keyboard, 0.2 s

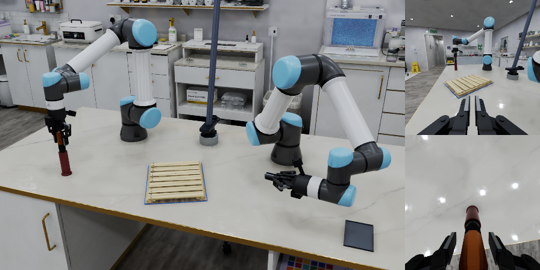R -643 731 1603, -1 100 -3, 85 -1 -52, 56. L 246 750 1281, -82 5 57, 57 0 82, 8. Camera 905, -1 41 91, 100 2 0

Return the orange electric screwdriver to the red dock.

R> r17
